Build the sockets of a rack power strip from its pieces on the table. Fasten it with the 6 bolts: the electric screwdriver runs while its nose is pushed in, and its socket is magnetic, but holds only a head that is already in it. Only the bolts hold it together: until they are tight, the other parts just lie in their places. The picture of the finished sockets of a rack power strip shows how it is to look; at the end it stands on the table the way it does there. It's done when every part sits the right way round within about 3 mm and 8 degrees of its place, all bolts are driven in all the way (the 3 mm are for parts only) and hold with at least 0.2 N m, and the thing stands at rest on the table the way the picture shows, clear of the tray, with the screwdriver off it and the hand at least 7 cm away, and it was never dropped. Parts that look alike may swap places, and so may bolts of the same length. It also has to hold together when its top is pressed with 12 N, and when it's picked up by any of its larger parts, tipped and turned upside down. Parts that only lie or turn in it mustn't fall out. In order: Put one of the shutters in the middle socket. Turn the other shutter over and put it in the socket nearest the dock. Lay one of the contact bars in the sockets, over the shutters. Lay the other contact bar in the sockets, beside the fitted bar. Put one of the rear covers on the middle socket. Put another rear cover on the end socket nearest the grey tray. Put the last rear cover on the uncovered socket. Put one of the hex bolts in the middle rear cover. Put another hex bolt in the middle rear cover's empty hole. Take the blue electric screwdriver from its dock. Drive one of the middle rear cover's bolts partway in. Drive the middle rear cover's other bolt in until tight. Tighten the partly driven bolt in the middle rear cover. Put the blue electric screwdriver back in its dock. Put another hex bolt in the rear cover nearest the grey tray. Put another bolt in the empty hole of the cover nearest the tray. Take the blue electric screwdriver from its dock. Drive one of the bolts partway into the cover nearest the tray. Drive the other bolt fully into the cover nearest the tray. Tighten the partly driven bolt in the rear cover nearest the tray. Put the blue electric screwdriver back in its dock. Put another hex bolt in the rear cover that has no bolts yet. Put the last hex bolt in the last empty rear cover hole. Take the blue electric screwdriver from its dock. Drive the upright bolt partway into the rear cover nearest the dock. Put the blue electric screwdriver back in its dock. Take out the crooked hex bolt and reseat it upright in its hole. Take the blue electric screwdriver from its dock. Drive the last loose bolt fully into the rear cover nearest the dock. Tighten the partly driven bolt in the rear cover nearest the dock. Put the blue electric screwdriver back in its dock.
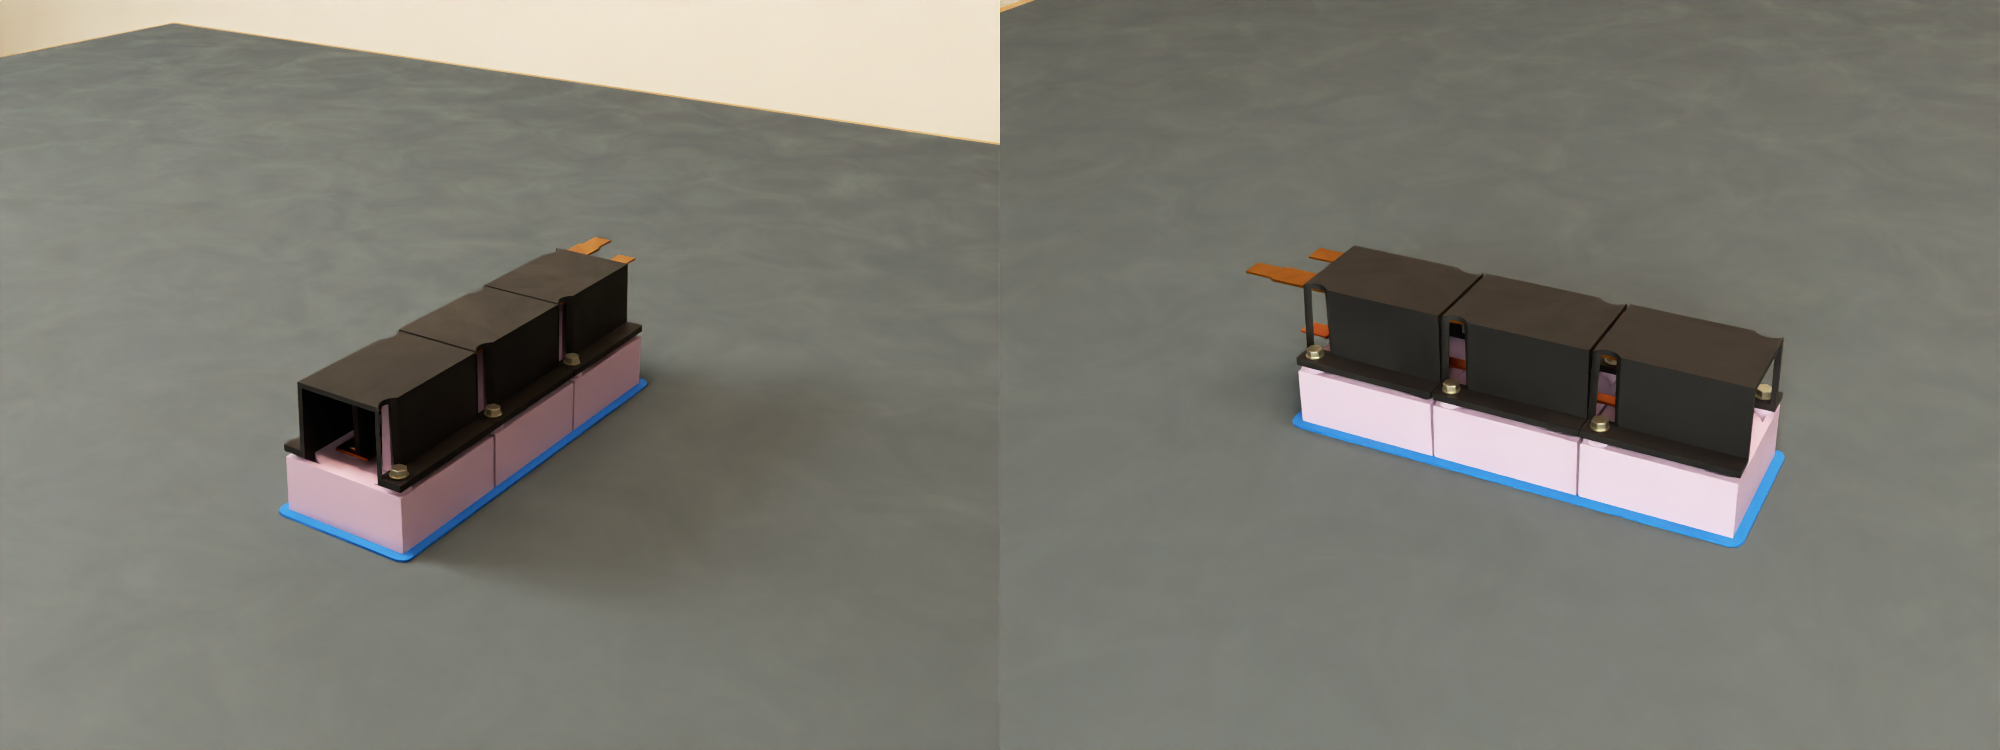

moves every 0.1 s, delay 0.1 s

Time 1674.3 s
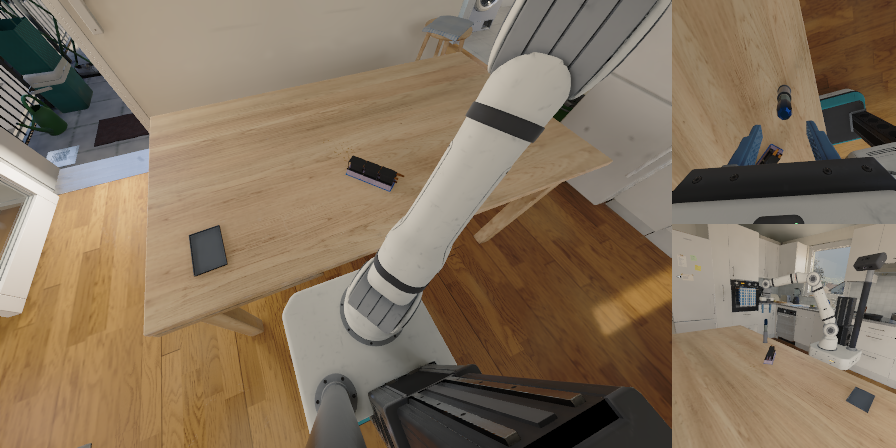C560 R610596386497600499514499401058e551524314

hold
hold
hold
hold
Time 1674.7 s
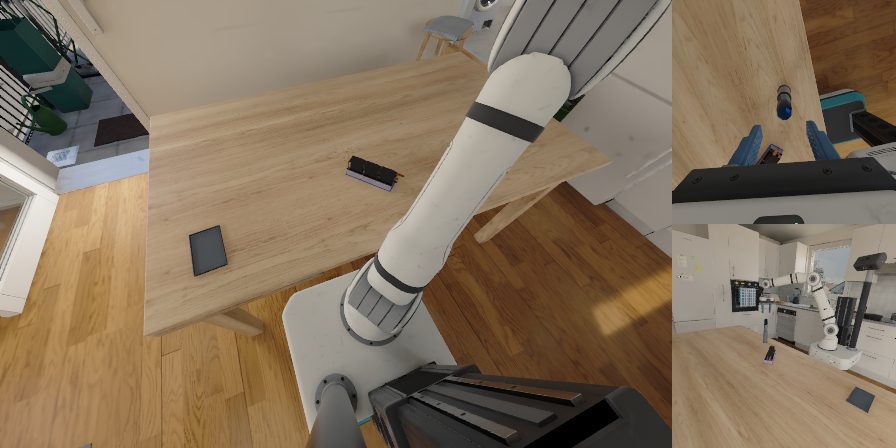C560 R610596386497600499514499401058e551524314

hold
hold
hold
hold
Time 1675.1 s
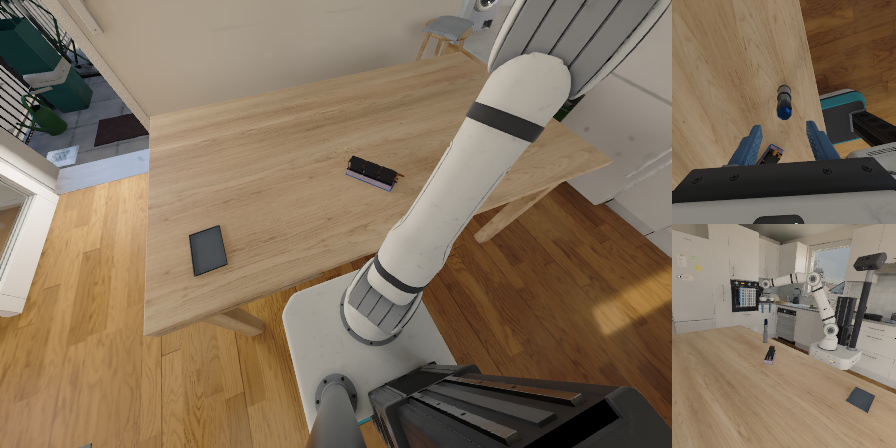C560 R610596386497600499514499401058e551524314

done
